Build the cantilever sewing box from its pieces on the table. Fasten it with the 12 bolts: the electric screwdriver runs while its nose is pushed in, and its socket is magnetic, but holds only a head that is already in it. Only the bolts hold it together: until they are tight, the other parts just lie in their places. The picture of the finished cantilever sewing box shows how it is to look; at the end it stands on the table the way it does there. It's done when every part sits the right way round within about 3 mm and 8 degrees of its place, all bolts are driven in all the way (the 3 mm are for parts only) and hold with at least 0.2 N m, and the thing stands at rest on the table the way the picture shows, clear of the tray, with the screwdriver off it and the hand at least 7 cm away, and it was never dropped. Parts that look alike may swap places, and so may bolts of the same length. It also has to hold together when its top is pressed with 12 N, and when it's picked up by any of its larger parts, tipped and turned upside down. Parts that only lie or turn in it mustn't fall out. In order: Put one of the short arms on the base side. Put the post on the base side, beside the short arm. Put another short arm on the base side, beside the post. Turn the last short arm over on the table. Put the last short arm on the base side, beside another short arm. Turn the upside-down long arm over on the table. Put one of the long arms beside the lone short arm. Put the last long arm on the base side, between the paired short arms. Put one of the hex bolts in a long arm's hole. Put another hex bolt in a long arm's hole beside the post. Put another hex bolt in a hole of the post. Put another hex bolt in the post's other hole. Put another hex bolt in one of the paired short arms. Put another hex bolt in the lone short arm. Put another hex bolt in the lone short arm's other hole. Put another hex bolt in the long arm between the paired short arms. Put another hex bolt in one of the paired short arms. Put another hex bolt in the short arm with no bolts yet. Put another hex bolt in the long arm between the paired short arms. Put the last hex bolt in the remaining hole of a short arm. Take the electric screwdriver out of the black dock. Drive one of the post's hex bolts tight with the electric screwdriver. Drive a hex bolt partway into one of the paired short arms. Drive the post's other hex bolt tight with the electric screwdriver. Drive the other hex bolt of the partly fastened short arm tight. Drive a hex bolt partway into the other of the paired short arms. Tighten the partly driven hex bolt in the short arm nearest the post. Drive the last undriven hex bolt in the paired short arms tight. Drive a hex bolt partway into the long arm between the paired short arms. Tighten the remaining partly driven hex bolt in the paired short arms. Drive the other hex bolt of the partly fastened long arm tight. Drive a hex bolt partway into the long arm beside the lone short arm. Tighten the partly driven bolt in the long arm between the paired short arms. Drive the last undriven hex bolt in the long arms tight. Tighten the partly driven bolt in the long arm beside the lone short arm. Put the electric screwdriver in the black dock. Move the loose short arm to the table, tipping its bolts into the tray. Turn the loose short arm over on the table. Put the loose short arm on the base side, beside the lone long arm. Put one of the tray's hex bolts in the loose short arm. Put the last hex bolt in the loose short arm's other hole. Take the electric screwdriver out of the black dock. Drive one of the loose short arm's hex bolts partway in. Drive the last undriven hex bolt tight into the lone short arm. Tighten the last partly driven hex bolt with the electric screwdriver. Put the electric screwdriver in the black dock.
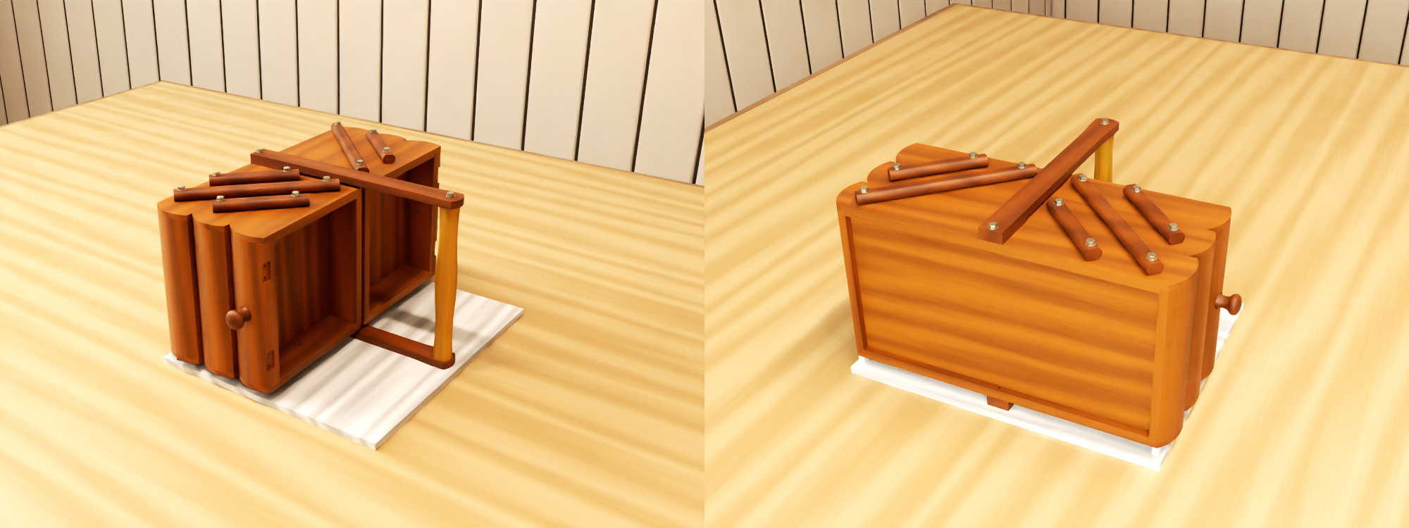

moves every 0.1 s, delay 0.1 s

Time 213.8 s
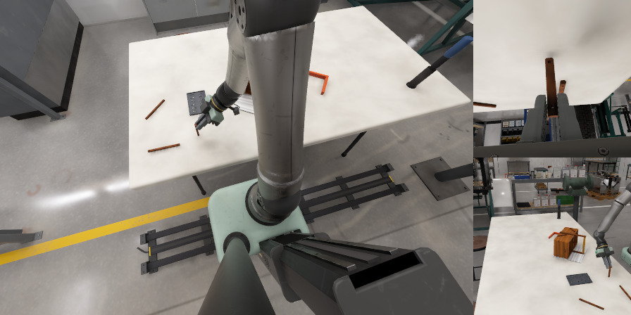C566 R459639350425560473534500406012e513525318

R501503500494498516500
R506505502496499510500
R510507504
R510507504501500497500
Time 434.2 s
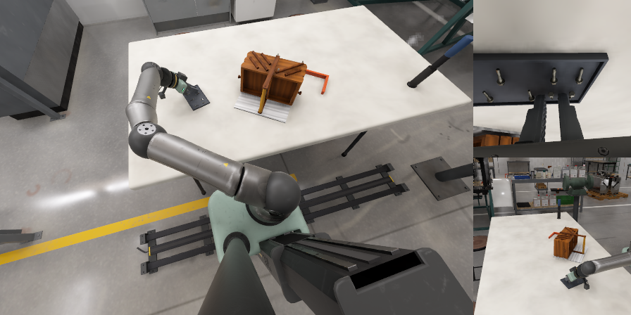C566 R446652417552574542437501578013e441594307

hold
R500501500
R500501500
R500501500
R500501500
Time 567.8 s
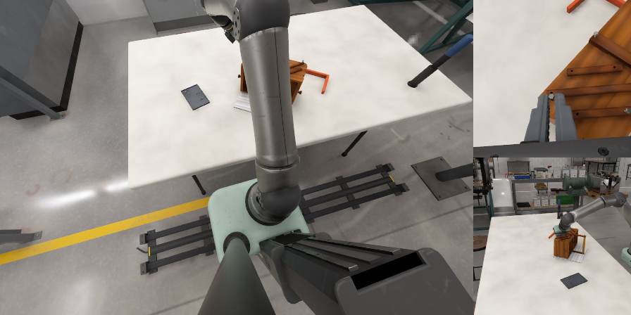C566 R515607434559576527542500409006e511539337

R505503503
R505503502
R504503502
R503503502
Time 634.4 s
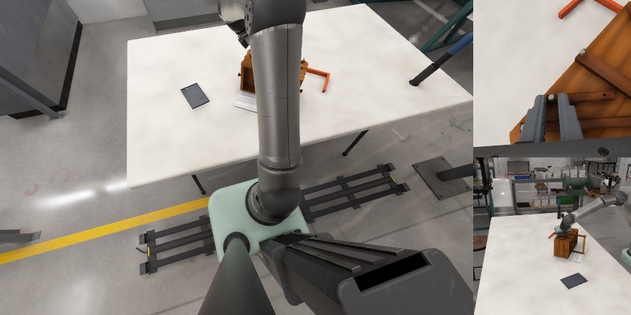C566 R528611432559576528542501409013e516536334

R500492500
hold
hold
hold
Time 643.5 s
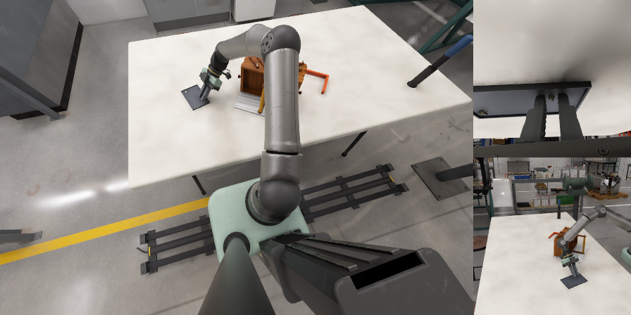C566 R455652402447574459560499420013e529565359

hold
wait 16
R500500500500500500487
hold
hold
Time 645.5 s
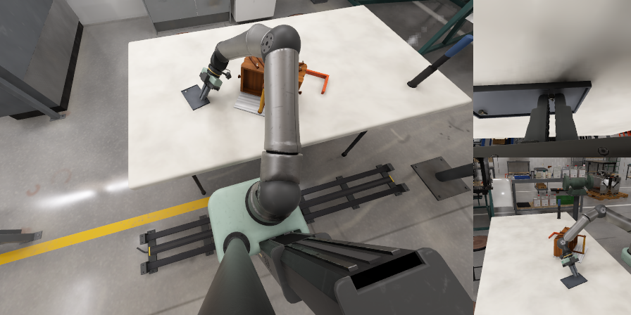C566 R455652402447574459560499420006e529565359

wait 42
R500499500
R500493500
R500485500
R500476500
R500469500
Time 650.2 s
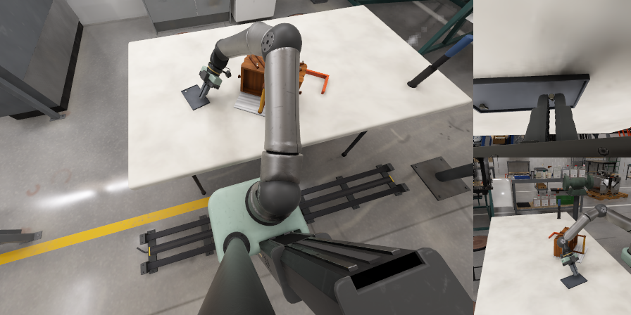C566 R455647402447574459560499420006e529561357

R501461500
R502455500501500500500
R502451500501500499500
R502449500501500499500
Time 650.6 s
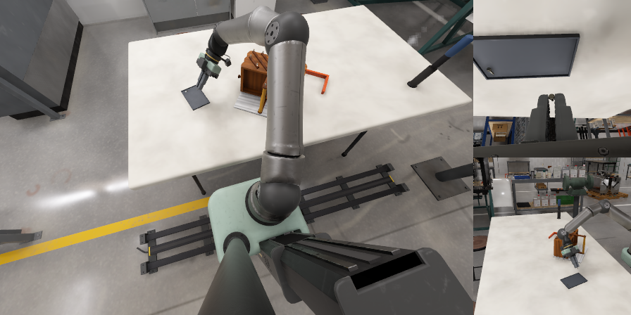C566 R456630402447575460560500420006e530552351

R502450501501500498500
R503450501501501498500
R503451501501501497500
R504452500502500497500
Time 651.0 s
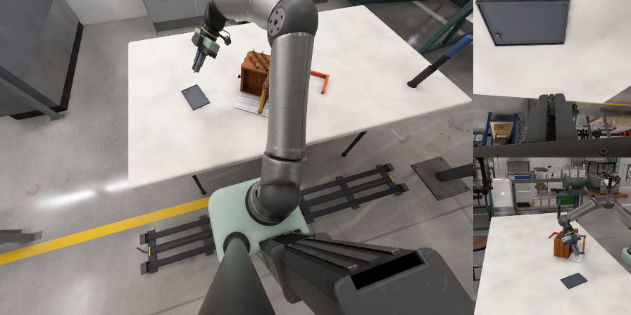C566 R457607402449578463559500419006e528544345

R504453500503500496500
R506453500503500496500
R507453501504500495500
R508453502504501494500
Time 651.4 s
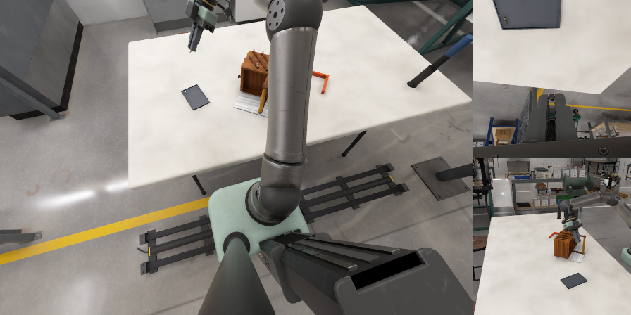C566 R460584403455583467559500419006e526540340

R509453501505501492500
R512456500506501491500
R516460498508501489500
R520466498510501486500
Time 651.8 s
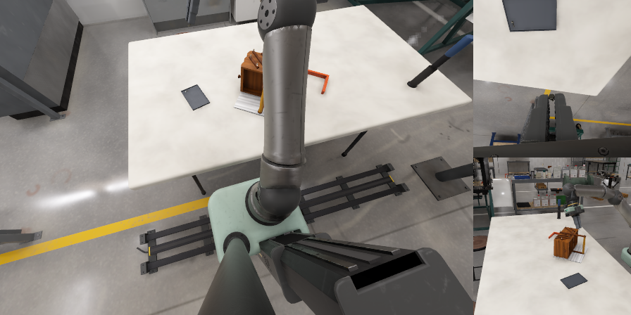C566 R464566403464590475557500418006e520537337

R521481502511501484500
R521499507511502483500
R519519506510502485500
R516534502508501488500
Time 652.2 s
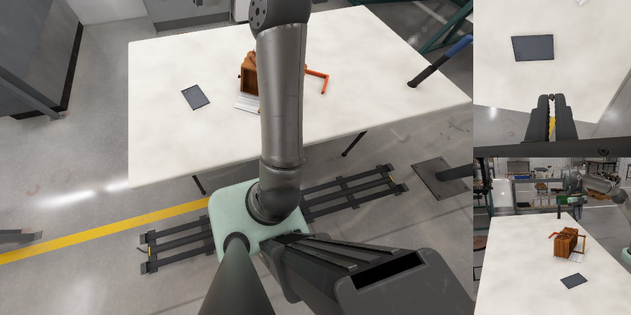C566 R474562404488599493555500417006e518532331

R513543501506500491500
R508546501504500494500
R505548501503501497500
R506547502503501497500
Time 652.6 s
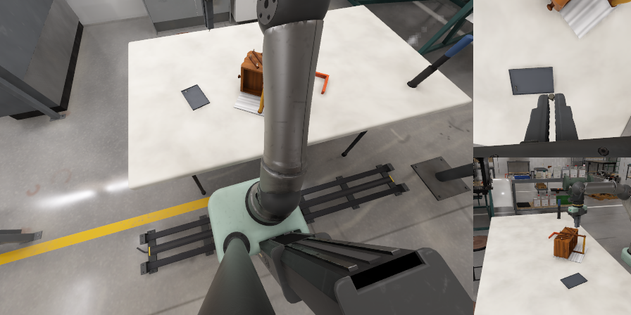C566 R478582405498600500555501416006e521528325

R514539502504501495500
R524529502505502491500
R537517501508503487500
R545510501510504484500
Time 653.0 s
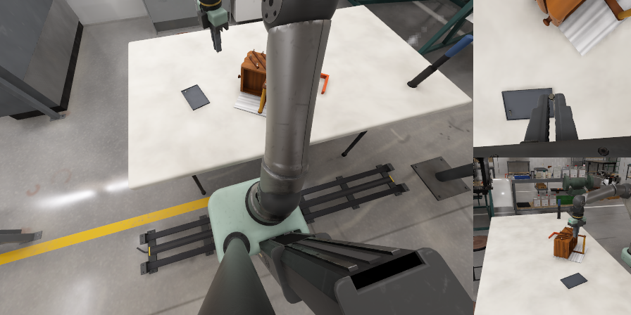C566 R489596405511599508552500415006e522525321

R549506502511504482500
R548507504510504481500
R546507503509504482500
R543507501508504483500
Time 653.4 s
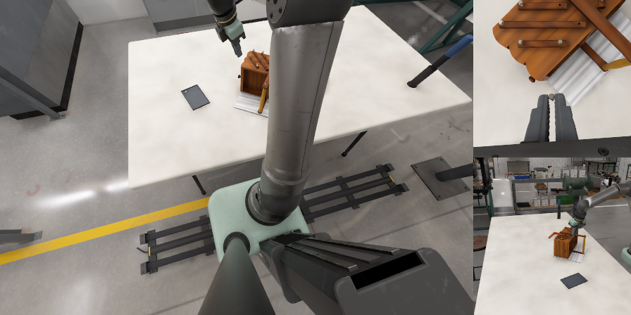C566 R507599407535592519548501412006e522522315

R538509501507504485500
R532510501506503487500
R526511500505502490500
R519512500504502493500
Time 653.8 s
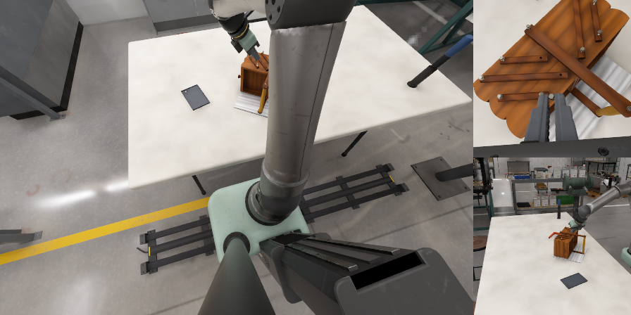C566 R523603407554580526543500410006e521522314

R511512500502501496500
R505511500501500498500
R502506500
hold
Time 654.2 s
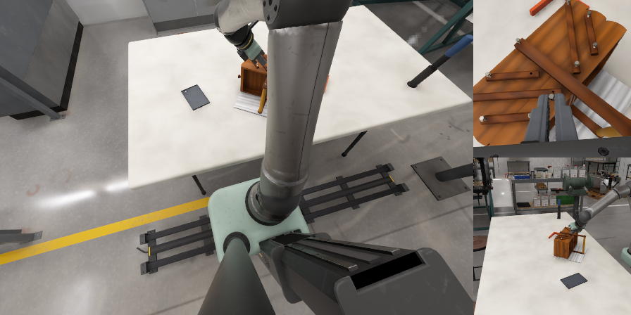C566 R527608407559576528542501409006e521522315

hold
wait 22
R501501500
R504502501
R505502502
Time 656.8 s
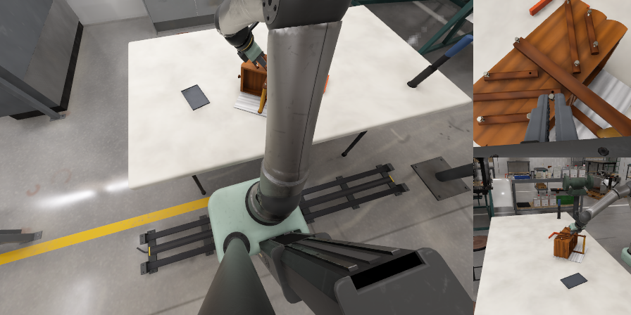C566 R529608407559576528542501409006e521522315

R505502503
R504502503500500499500
R503503502
R502502501
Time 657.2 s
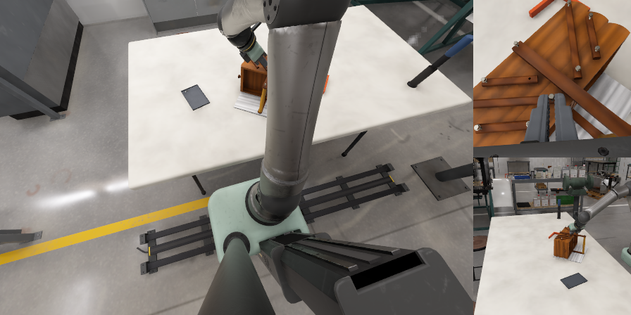C566 R530609408559576528542500409006e521523316

R503501501
R502501501
R501502500
hold
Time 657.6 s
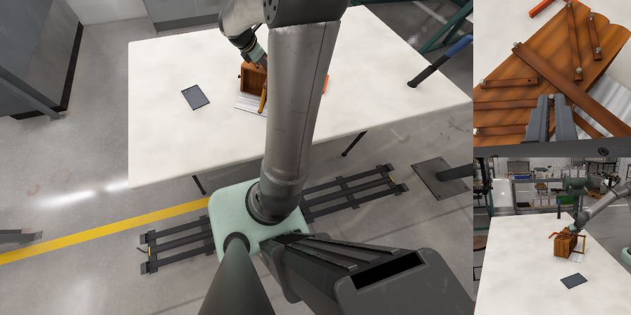C566 R531610408559576528542500409006e521523317

R501501500
R500501500
hold
hold
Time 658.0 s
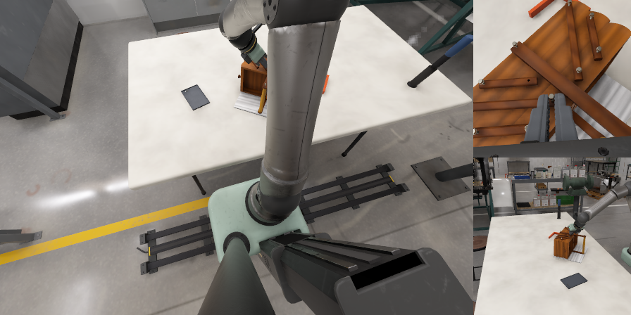C566 R531610408559576528542500409006e521523317

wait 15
R500501500
R500504500
R500507500e500507500
R500507500
R500505500e501507499
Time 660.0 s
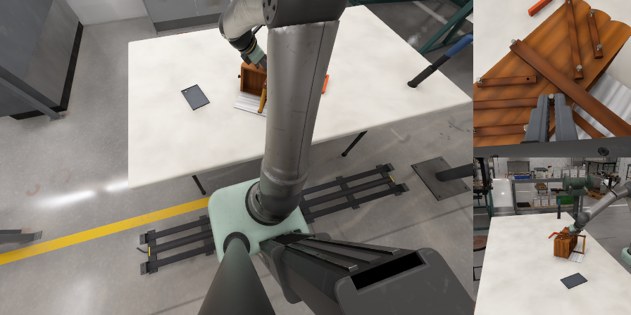C566 R531611408559576528542500409006e521524317

hold
R500501500
hold
hold
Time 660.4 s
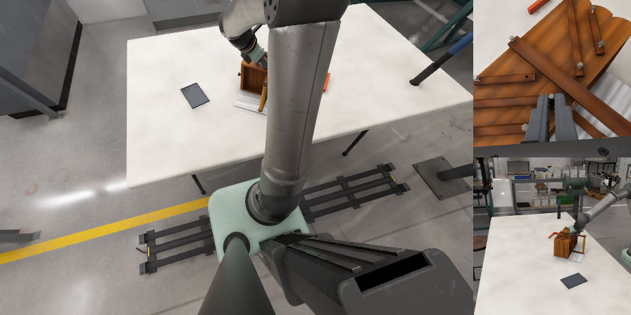C566 R531611408559576528542500409006e521523317

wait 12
R500500500500500500515
R500500500500500500507
hold
hold
hold
hold
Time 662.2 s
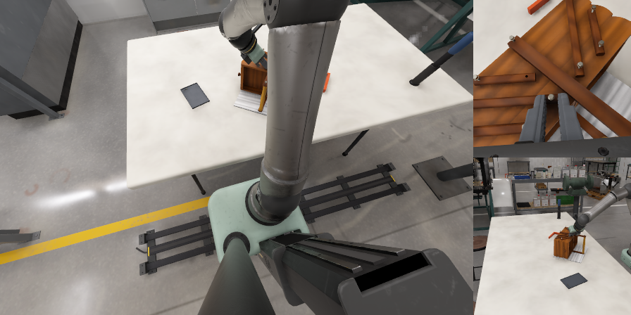C566 R531611408559576528542500409013e521523317

hold
hold
hold
hold
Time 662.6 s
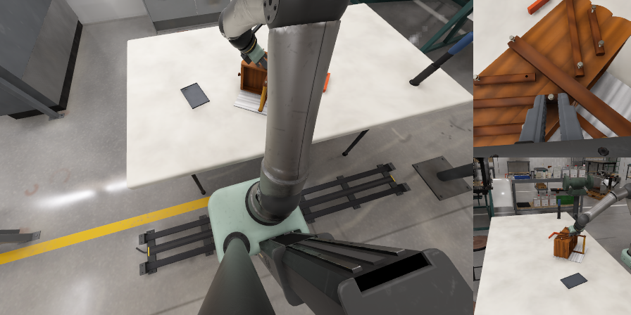C566 R531611408559576528542500409013e521523317

hold
hold
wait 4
R500499500
R500494500e500495500
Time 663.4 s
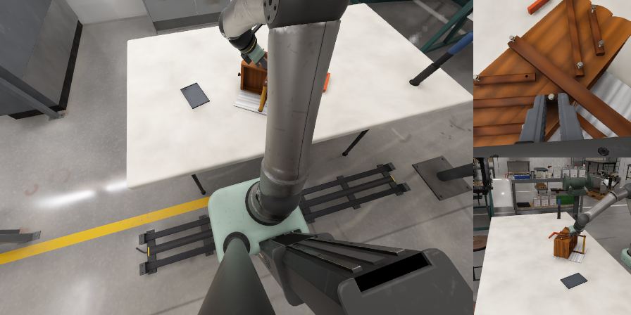C566 R531610408559576528542500409013e521523317

R500490500e500490500
R500491500
hold
hold
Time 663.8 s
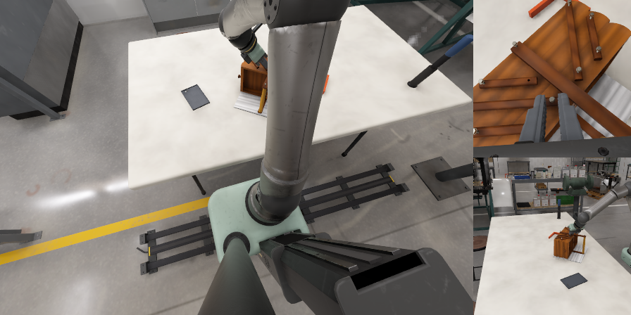C566 R531610408559576528542500409013e522523317

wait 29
R500499500
R500494500
R499488500
R494484500499500503500
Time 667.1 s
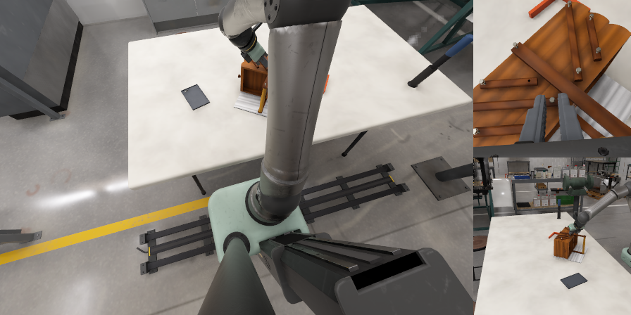C566 R531607408559576528542500409013e522522316

R487484501498499505500
R475489502495499510500
R463497503493498514497
R455503504491497517500
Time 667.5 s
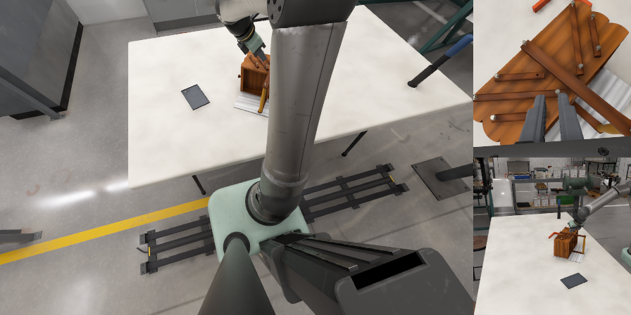C566 R520602409547585523544500410010e522523316

R452507505491497519500
R452510505490497519500
R451512505490496519500
R450515505490496519500
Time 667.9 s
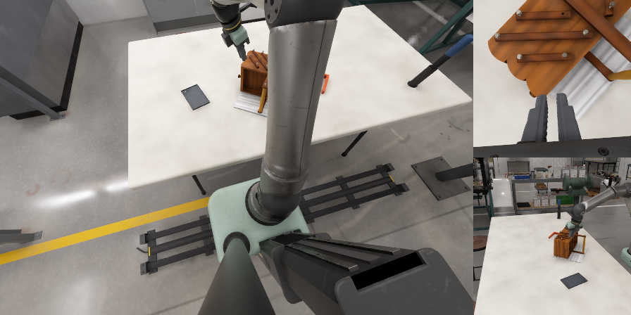C566 R499606411521597511549500413010e522527324

R452516505490497518500
R452516504489497518500
R451516503489497518500
R451517503489497518500
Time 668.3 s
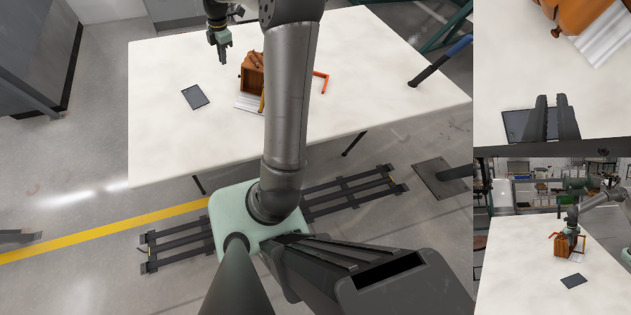C566 R477613413494600495553499415010e521537337

R452518504490497517500
R454520504490497517500
R455522504489497516500
R457524504489498516500
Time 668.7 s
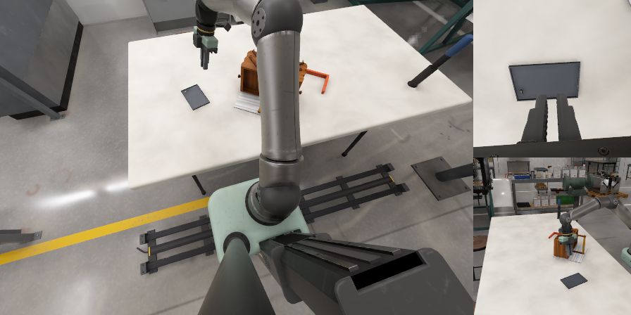C566 R459620414472594481557500418010e519551350

R459525503490498515500
R464526502491498514500
R467528501492498512500
R474527501493498509500
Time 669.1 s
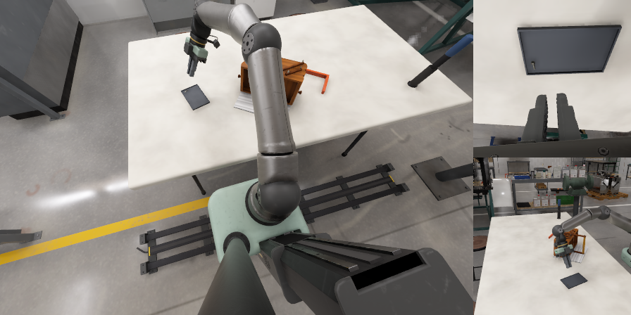C566 R442631415454582466559500420010e514570360

R481526501495499507500
R487523501497500505500
R492521501498500503500
R496518501
